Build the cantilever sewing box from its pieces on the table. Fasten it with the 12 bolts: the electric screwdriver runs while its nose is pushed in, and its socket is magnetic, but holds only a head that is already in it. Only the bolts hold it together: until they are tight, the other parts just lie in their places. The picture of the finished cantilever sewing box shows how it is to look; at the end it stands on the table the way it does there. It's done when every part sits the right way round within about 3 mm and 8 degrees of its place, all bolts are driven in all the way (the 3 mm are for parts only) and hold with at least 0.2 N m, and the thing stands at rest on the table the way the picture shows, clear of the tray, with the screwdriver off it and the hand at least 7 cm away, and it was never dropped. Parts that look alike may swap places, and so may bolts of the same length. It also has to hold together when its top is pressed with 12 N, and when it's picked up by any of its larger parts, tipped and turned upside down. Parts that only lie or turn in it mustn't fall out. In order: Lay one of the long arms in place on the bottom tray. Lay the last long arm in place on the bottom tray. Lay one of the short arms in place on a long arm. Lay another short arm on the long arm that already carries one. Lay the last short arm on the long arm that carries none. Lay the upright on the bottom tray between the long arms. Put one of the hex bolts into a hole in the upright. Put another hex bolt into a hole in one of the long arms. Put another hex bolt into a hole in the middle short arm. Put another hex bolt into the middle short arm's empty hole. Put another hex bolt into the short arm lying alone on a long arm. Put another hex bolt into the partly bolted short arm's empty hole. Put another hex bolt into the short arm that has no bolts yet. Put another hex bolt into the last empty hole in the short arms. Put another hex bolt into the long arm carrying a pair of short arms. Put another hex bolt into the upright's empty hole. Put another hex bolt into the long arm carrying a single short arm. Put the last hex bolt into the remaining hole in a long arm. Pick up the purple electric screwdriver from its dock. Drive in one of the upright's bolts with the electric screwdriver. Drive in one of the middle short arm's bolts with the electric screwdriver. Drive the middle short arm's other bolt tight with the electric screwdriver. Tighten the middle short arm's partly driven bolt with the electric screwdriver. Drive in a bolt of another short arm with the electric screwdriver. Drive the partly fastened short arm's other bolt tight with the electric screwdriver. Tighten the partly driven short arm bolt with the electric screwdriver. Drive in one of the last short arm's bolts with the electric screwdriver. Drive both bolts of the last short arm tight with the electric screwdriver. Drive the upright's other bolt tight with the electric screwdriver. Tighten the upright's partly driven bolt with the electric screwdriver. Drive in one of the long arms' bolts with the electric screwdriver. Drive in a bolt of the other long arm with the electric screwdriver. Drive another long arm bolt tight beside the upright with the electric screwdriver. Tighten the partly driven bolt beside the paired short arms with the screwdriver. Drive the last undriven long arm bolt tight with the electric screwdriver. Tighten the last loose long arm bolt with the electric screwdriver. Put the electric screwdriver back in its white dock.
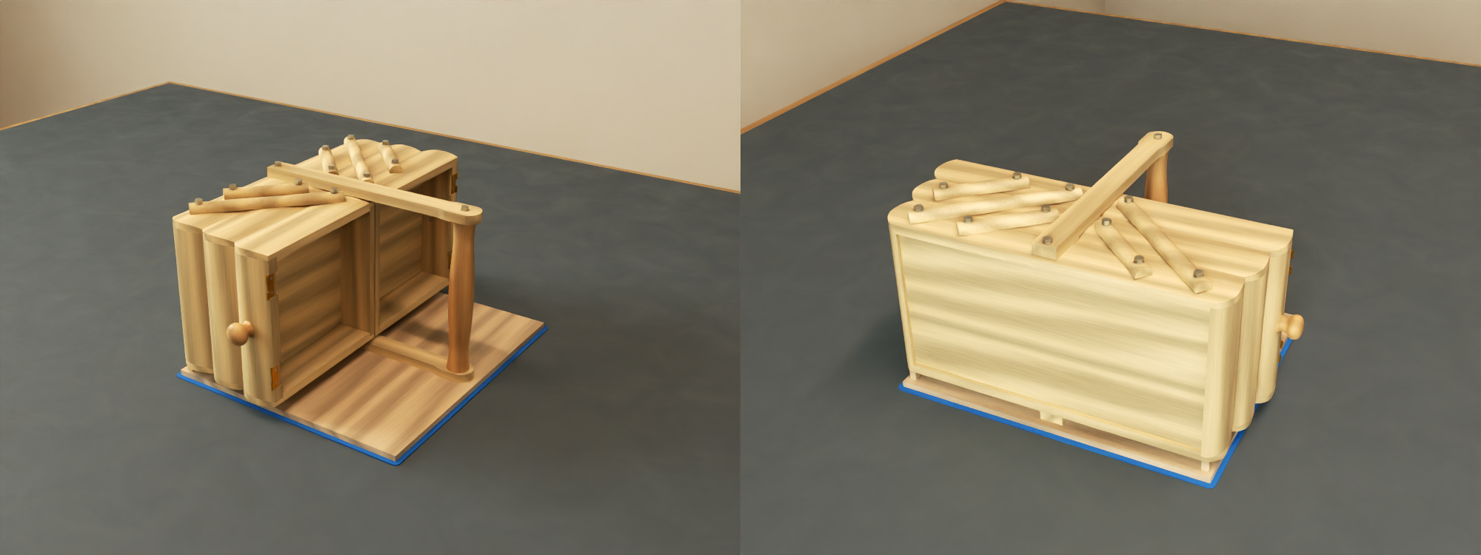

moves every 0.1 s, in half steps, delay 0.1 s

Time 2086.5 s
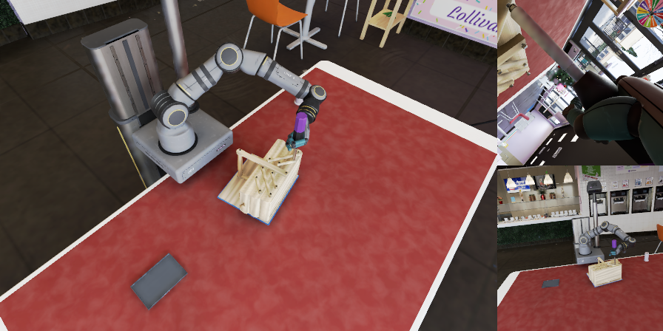C552 R535670406412513454547509412000t531555585i516529561m505528561e491635468

hold
Ri502508482
hold
hold
hold
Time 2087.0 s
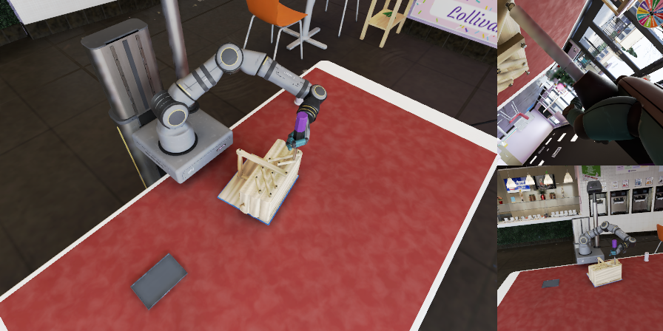C552 R535670406412512454547509412000t531555585i516529561m505528561e491635468

hold
Rt497508496
hold
hold
Rt497508495
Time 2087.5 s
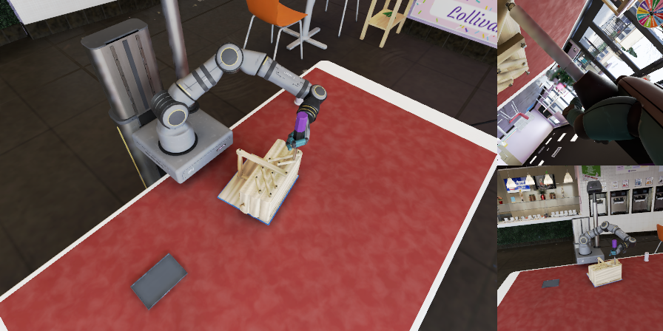C552 R535670406412512454547509412000t531555586i516529561m505528561e491635468

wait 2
R501498496
hold
R503498497
hold
R500498500m499509486
hold
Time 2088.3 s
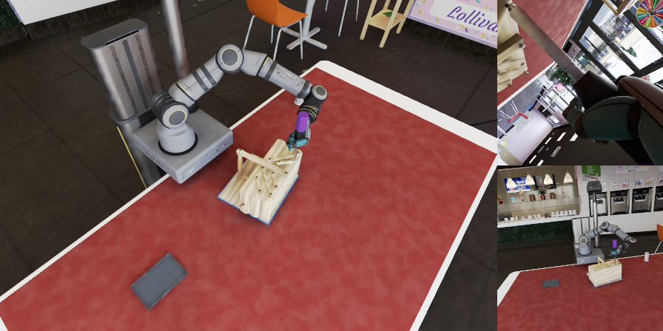C552 R536669406412512454547509412000t531555586i516529561m505528561e492636468

R496498501
hold
R494500499
Rt498508494m500509486
R497500495
